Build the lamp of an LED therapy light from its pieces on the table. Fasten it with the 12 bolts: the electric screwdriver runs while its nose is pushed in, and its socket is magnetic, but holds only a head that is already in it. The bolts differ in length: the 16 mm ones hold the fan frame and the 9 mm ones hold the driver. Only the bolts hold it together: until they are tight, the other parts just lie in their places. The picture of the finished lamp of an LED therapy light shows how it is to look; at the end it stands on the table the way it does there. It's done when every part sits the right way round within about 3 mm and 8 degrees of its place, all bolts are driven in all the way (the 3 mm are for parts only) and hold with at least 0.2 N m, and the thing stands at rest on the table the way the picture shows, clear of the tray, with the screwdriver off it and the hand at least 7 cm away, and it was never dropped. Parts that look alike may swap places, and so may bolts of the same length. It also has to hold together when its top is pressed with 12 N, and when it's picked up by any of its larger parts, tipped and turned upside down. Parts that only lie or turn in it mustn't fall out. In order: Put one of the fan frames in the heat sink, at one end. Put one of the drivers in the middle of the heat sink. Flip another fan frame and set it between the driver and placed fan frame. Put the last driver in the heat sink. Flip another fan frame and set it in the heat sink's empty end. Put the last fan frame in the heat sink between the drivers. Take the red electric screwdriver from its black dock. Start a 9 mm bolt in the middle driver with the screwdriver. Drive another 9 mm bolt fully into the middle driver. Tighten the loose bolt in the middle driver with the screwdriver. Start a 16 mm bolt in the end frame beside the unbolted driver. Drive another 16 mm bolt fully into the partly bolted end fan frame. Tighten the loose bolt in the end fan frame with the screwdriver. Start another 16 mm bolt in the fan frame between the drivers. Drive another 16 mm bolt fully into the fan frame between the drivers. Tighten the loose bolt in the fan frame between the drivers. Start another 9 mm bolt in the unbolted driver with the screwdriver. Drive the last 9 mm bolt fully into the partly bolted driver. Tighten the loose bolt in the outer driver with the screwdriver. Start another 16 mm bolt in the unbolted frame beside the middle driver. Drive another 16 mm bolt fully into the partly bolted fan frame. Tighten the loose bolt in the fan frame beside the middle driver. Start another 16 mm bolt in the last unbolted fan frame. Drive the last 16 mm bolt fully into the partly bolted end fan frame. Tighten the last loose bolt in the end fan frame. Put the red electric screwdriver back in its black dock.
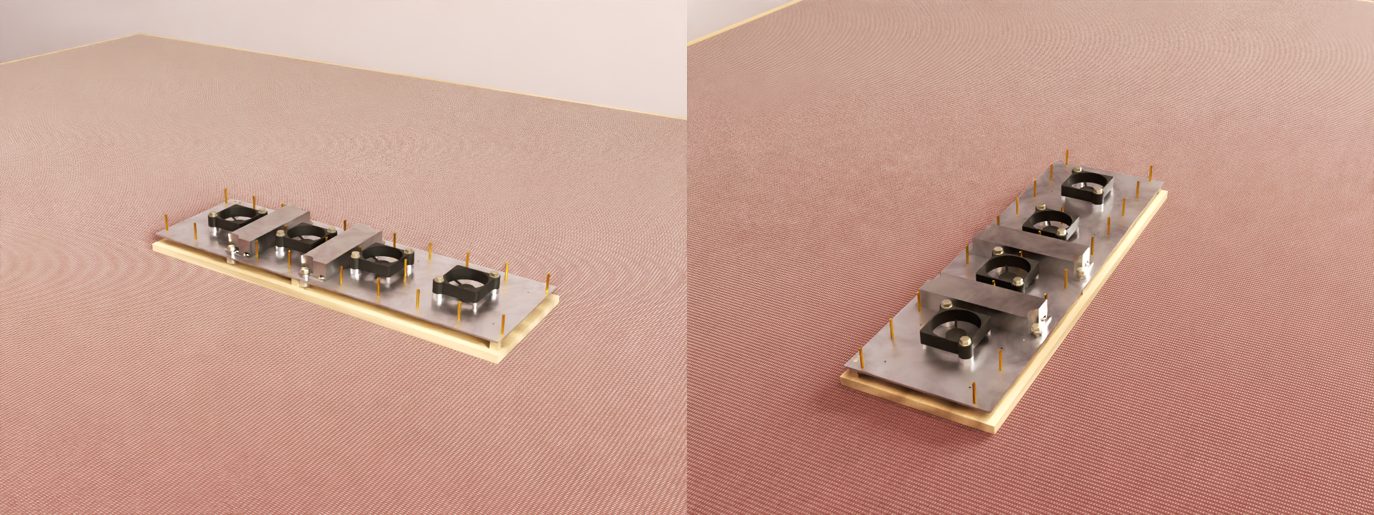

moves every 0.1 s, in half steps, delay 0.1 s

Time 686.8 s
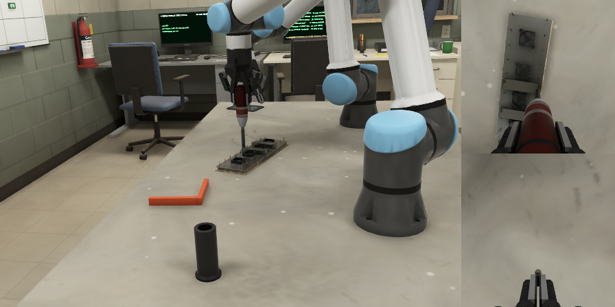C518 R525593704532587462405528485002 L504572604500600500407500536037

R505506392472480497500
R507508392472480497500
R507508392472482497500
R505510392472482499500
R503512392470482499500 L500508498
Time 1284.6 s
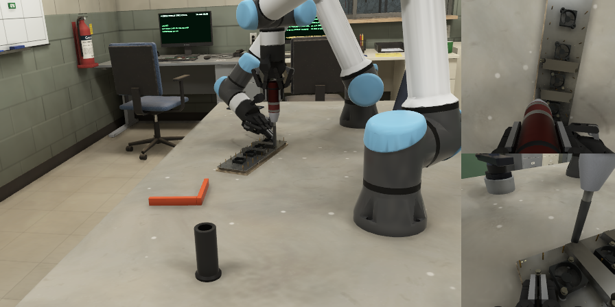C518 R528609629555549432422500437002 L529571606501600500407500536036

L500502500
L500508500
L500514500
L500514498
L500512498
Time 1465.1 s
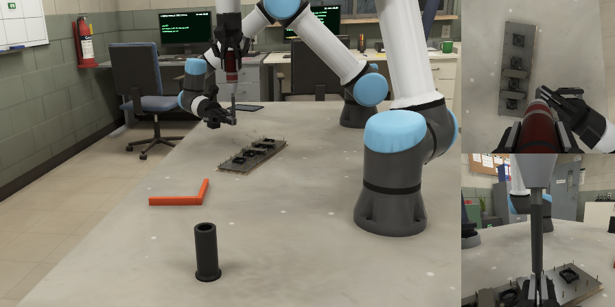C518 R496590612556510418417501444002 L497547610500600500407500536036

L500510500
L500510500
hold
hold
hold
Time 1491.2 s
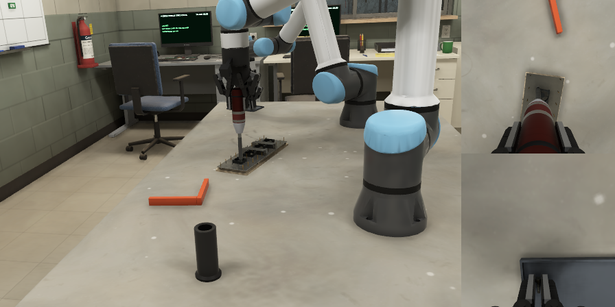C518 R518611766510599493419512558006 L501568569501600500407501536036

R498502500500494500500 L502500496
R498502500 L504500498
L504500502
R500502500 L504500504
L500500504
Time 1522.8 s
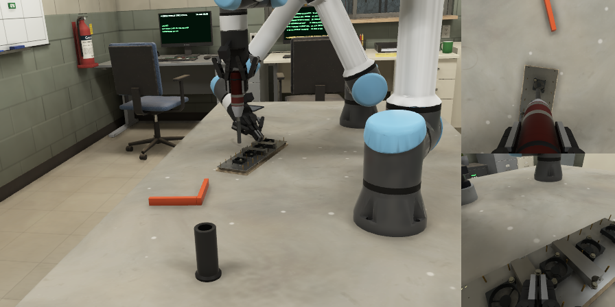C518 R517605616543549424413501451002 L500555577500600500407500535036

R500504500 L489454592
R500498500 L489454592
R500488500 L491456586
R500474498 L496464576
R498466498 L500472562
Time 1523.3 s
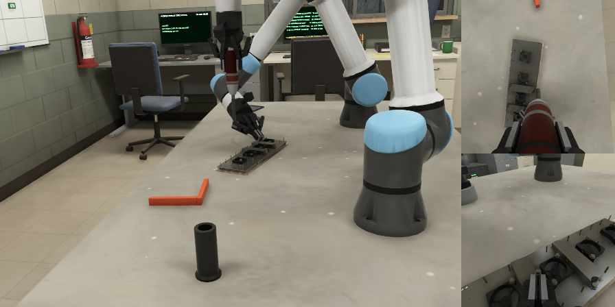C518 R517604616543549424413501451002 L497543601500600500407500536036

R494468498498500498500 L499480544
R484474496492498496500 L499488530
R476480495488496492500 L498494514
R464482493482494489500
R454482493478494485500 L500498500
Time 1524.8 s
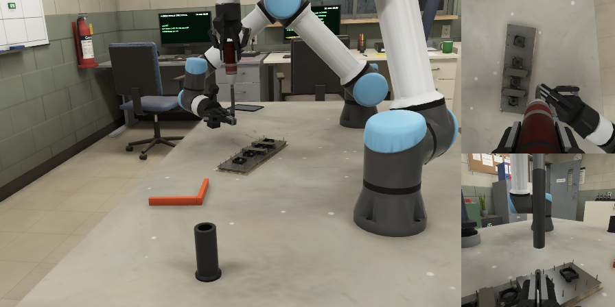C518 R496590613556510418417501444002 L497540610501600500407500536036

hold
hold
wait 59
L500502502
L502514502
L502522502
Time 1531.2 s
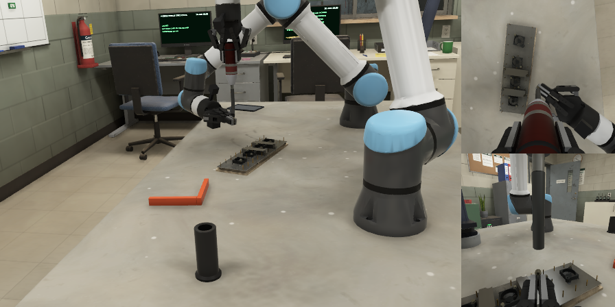C518 R496590613556510418417501444002 L497541610500600500407500536036

L502520500
L500514500
L500510500
R500498500 L500506500
hold
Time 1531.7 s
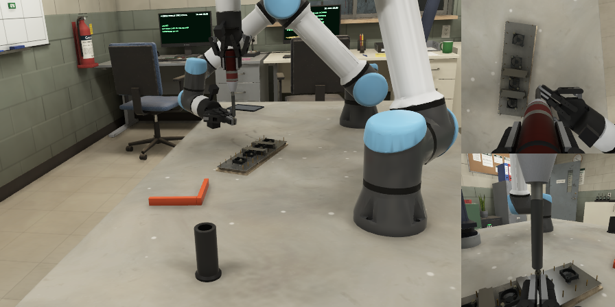C518 R496590613556510418417501444002 L497546610501600500407500536036

L500500500
L500502500
L500504500
L500506500
L500510500
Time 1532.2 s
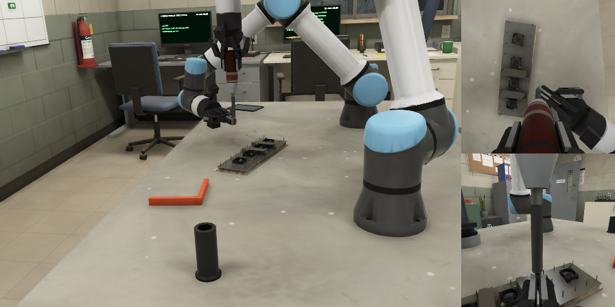C518 R495590613556510418417501444002 L497546610500600500407500536036

L500512500
L500510500
hold
L500508498
hold
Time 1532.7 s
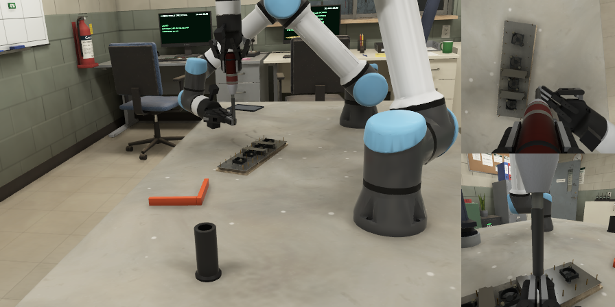C518 R496590613556511418417501444002 L497548610500600500407500536036

L500504500
L502500500
L502498500
L500496500
L500498500
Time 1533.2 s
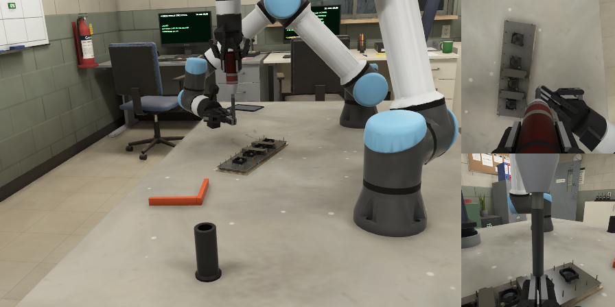C518 R496590613556510418417501444002 L497547610500600500407500536036

hold
hold
hold
hold
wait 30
R498500500500500500506
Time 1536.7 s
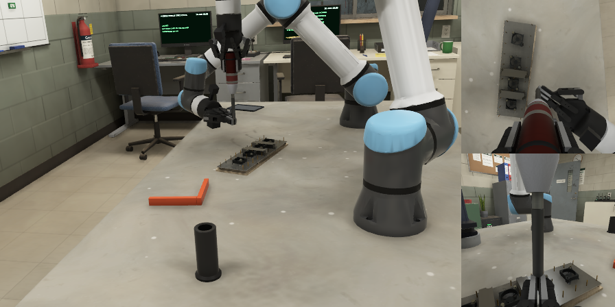C518 R496590613556510418417501444002 L497547610500600501407500536036

hold
hold
hold
hold
hold
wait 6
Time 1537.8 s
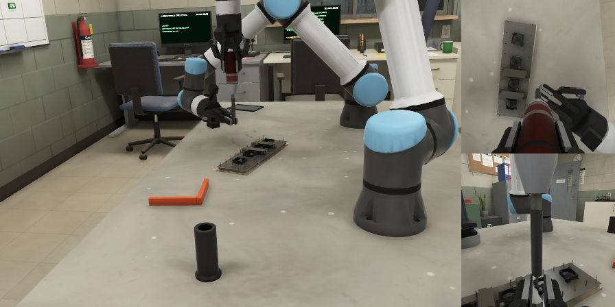C518 R495590613556510418417501444012 L497547610501600500407500536036

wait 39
R500500502 L500496500
R498500504 L500492498
R492498512 L500488498
R487496520 L500484500
R483494527 L500492492
R481492529 L499502478
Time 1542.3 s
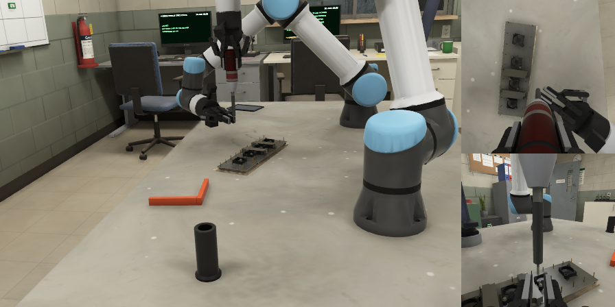C518 R493589617556510418417501444012 L497545609500600500407500536036

R481492531 L501516456
R481494531 L504526438
R481496529 L506536424
R483500527 L503542412
R487502522 L504540416
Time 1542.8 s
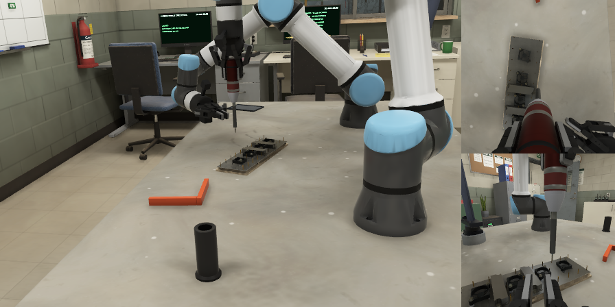C518 R487588625556510418417501444012 L498554592501600501407500536036

R488500516 L504534428
R492500510 L505526450
L503520470
R498502500 L502518484
L500516492
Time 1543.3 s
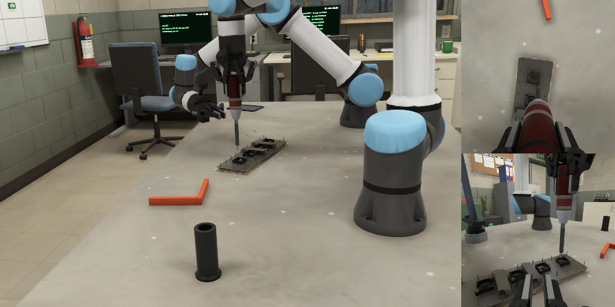C518 R486588627556510418417501444012 L499562579500600501407500536036

R500500500 L500514496
L500510500
L500506500
hold
hold
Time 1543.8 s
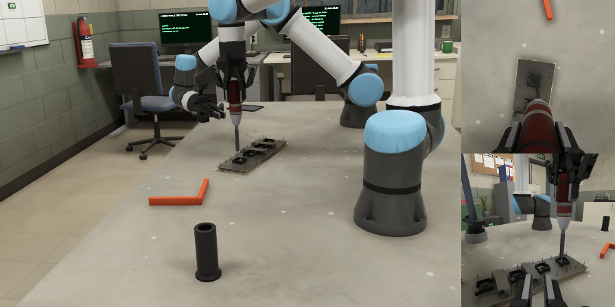C518 R486588627556510418417501444012 L499565579501600500407500536036

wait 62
L502498498
hold
L500496498
L500494498
L500494494
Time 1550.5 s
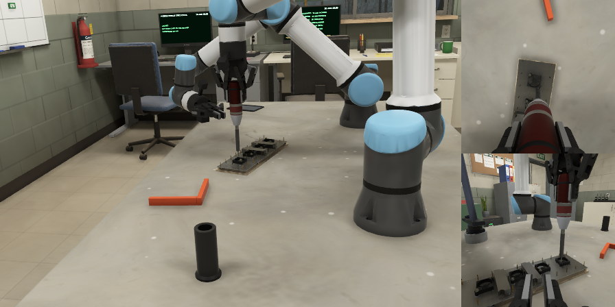C518 R486588627556510418417501444012 L499565579501600500407500536036

L498496490
L495498482
L495498476
L497500480
L498502488
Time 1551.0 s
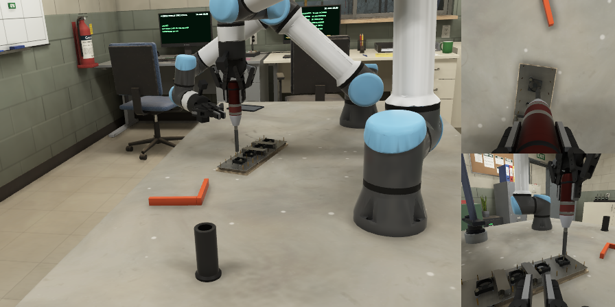C518 R486588627556510418417501444012 L499564574501600501407500536036

L498506496
L500508500
L500506500
L498502500
L494500498
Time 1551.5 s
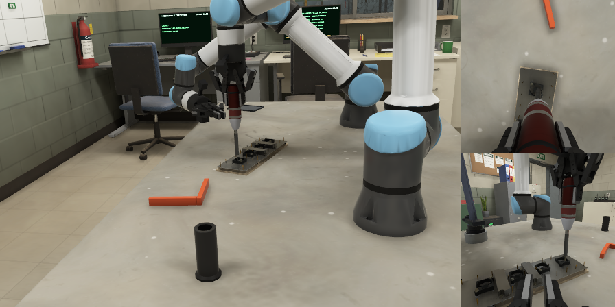C518 R486588627556510418417501444012 L498566573501600500407500536036

L492498498
L492498498
L494496498
L496494500
L500490500
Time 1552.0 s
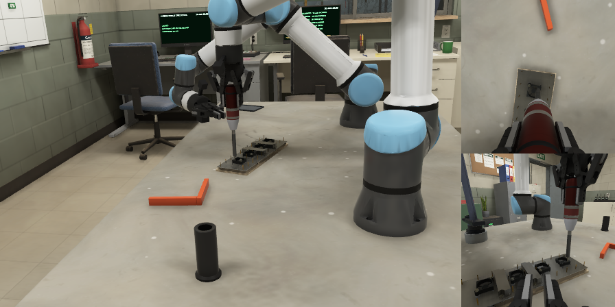C518 R486588627556510418417501444012 L496566573501600500407500536036

L502488500
L502488502
L502492508
L504496512
L506498516
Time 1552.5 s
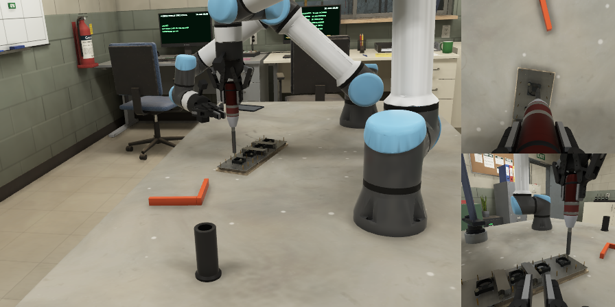C518 R486588627556510418417501444012 L497564574500600500407500536036

L507500520
L505500518
L502498514
L502498508
L502498504
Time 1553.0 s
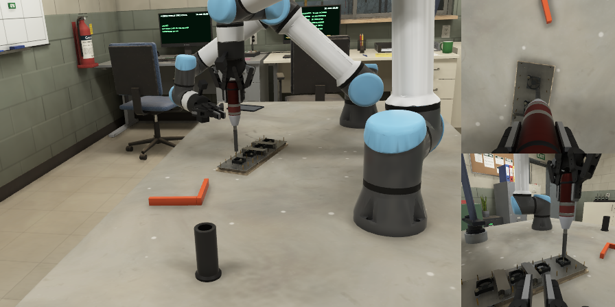C518 R486588627556510418417501444012 L498565578500600500407500536036

hold
hold
hold
hold
hold
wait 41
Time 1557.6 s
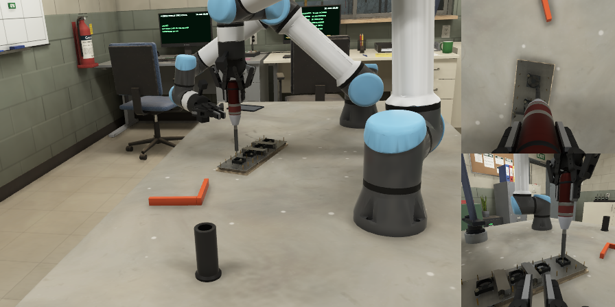C518 R486588627556510418417501444012 L498565579501600500407500536036

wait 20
L502500500
L502502500
L500502500
L500502500
hold
L500500500
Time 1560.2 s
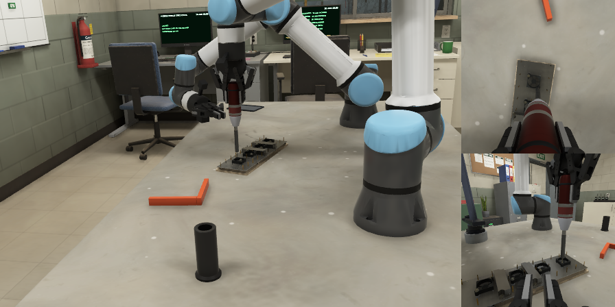C518 R486588627556510418417501444012 L499566578501600500407500536036

L500500500
L500502500
hold
hold
hold
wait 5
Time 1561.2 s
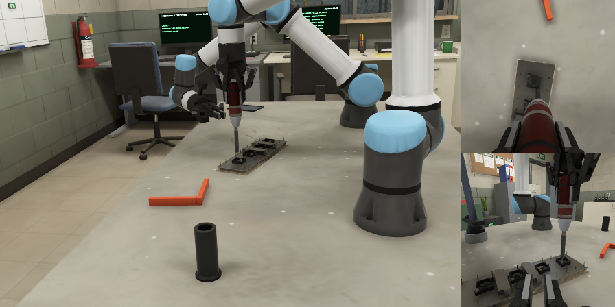C518 R486588627556510418417501444012 L499566579501600500407500536036

hold
hold
hold
hold
hold
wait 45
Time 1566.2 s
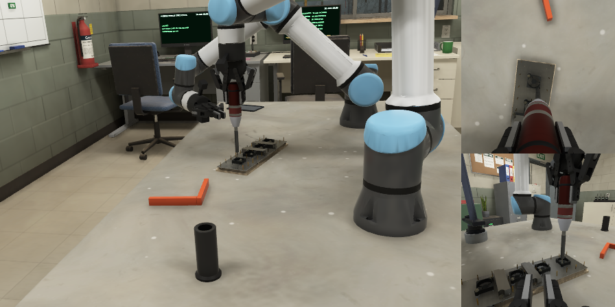C518 R486588627556510418417501444012 L499566579501600500407500536036

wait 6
L500500500
L500496500
L498494500
L498494502
hold
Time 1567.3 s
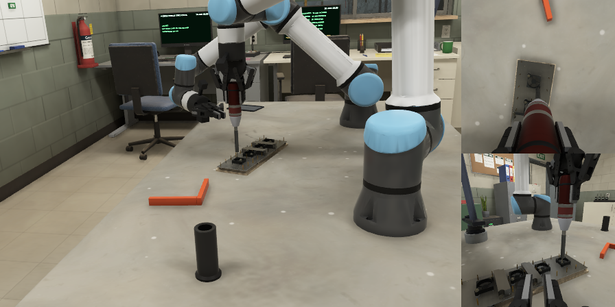C518 R486588627556510418417501444012 L498565579501600500407500536036

hold
L500498500
L500500500
L500502500
L500502500
hold
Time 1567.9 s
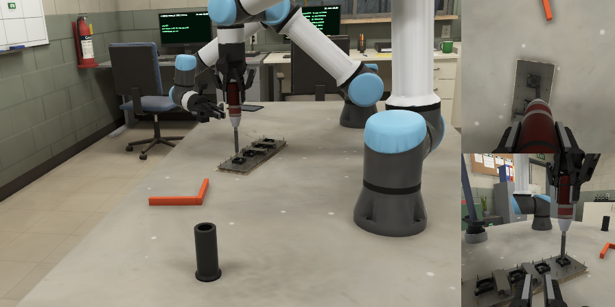C518 R486588627556510418417501444012 L498566579501600500407500536036

L500500500
hold
hold
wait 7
L498498500
L498500498
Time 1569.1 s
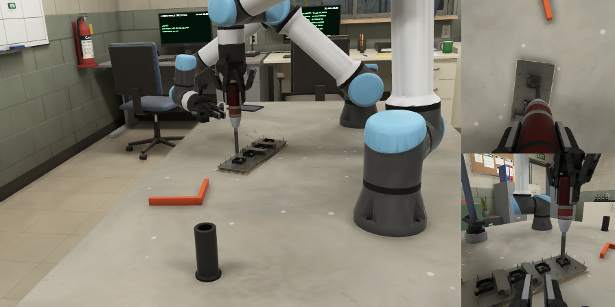C518 R486588627556510418417501444012 L499566579501600500407500536036

L498504498
L500506500
L500504500
L500502500
L500502500
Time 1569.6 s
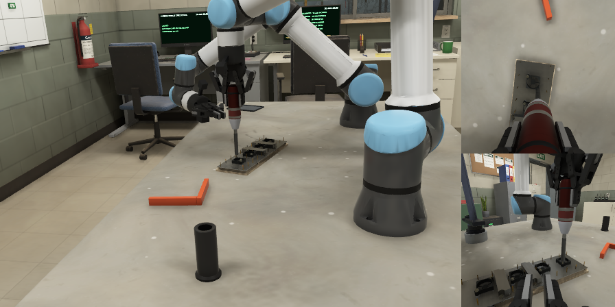C518 R486588627556510418417501444012 L498568579500600500407500536036

L500502500
L498500500
L498500498
L502500496
hold
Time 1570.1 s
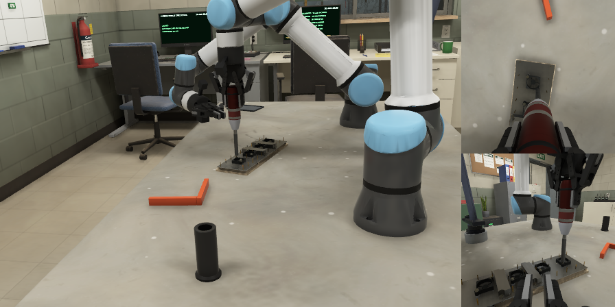C518 R486588627556510418417501444012 L498568578501600501407501536036

L504500500
L504500502
L502500504
L500500504
L498502502
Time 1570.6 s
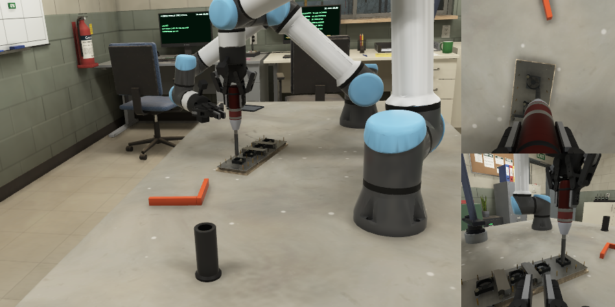C518 R486588627556510418417501444012 L499568579500600500407500536036

L498504498
hold
L500504498
hold
hold
hold
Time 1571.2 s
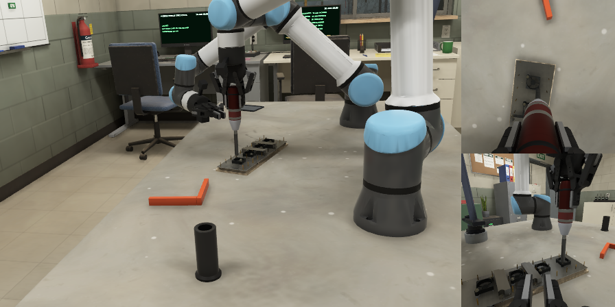C518 R486588627556510418417501444012 L498568579500600500407500536036

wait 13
R502500496 L500506500
R504498492 L502508500
R511498482506498504500 L502510500
R521500471510498508500
R535504455516496514500
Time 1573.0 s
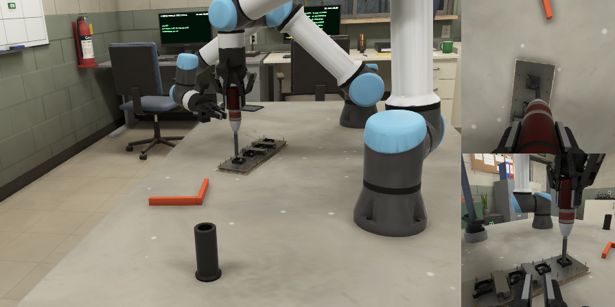C518 R488588624556513419418501443012 L498569579500600500407500536036

R548512441523496517500 L500508500
R556520430527494519500
R558530430527494519500 L502506500
R556532436525494519500
R548532445523496517500
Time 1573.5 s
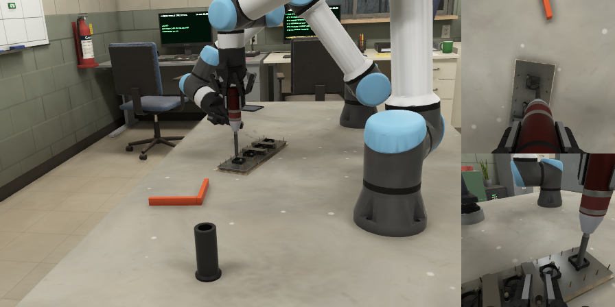C518 R502593607557538427421500439012 L498569579500600500407500536036

R535530461516498512500
R521530477510498508500
R508530492 L500506498
R502528496
R500526498
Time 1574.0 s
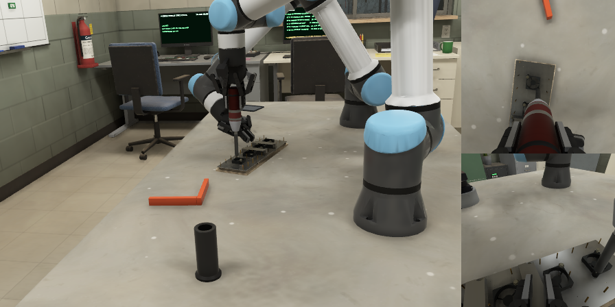C518 R508601600556549433423501437012 L498569579500600501407500536036

R498520500
R500512500
R500506500
R500504500 L502508500
R498504500
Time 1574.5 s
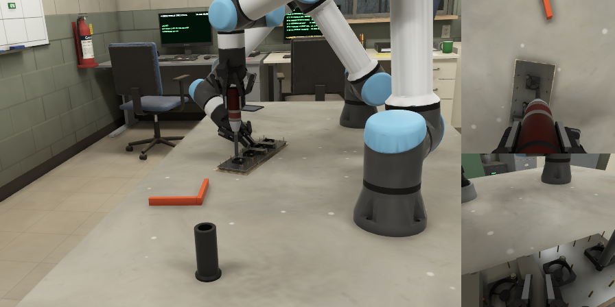C518 R508605600555549433423500437012 L498569579500600501407500536036

hold
R500504500
L500506500
R500504502
hold
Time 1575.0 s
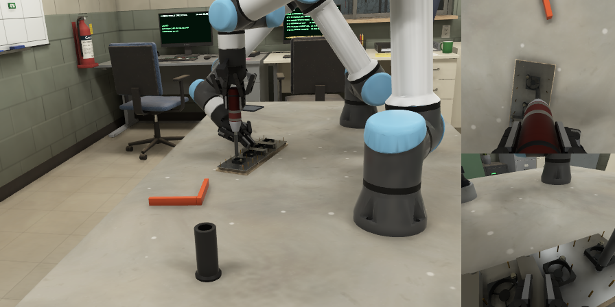C518 R508605600555549433423500437012 L498569579500600500407500536036

hold
hold
L500508498
hold
L502506500
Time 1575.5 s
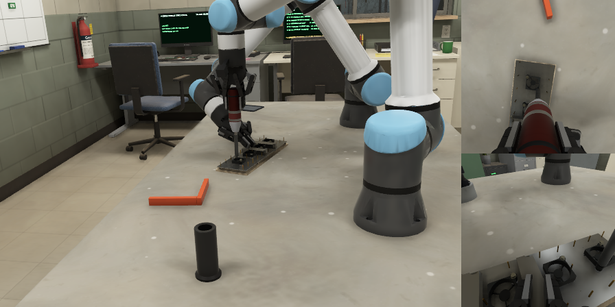C518 R508605600555549432422500437012 L498570578500600501407500536036

hold
L500506500
hold
L500508500
hold
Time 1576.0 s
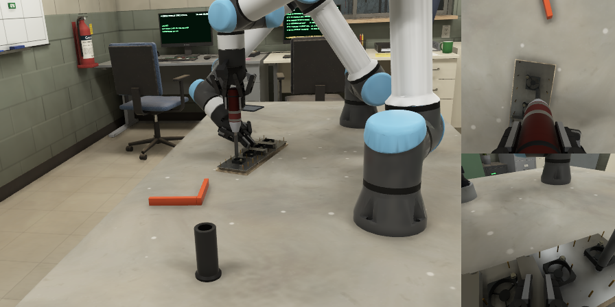C518 R508605600555549432422500437012 L498570579500600500407500536036

hold
L500506498
hold
L500506500
hold
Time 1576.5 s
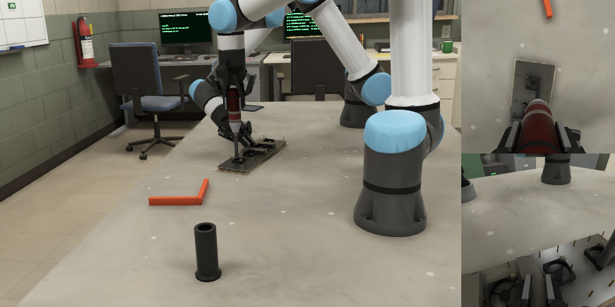C518 R508605600555549432422500437012 L498570579500600501407500536036

hold
L502506500
hold
hold
hold
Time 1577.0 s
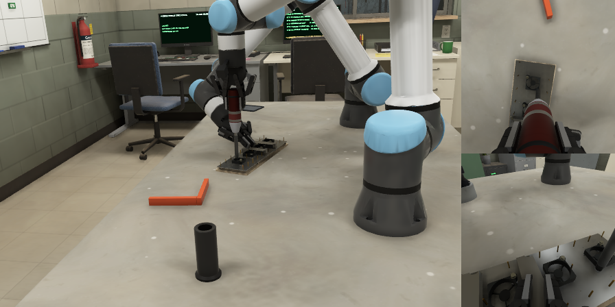C518 R508605600555549432422500437012 L498570579500600500407500536036

hold
L502506498
hold
hold
L500506500
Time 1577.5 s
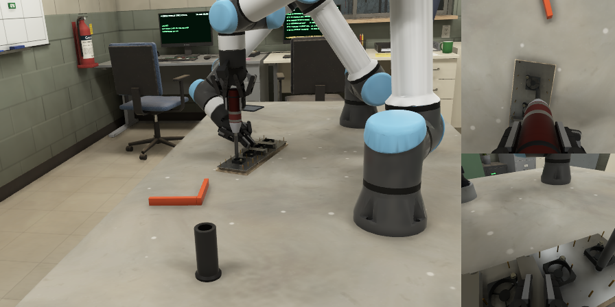C518 R508605600555549432422500437012 L498570579500600501407500536036

hold
hold
L500506500
hold
L500506500
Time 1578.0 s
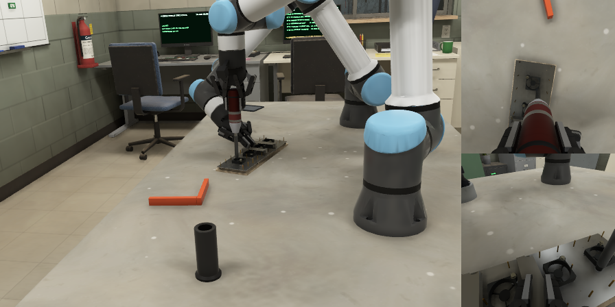C518 R508605600555549432422500437012 L498570579500600500406500535036

hold
hold
hold
hold
hold
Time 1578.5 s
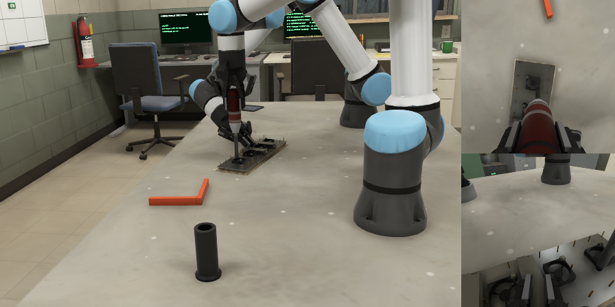C518 R508605600555549432422500437012 L498570579500600500407500536036

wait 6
L500502500
L500494498
L502484498
L502478498
L502478498
L502486492
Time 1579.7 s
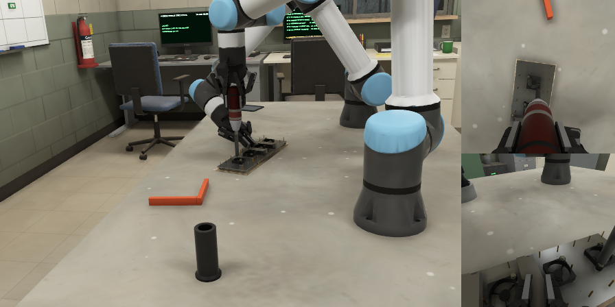C518 R508605600555549432422500437012 L499568578500600501407500536036

L505492478
L509494466
L511498462
L509498466
L505500478
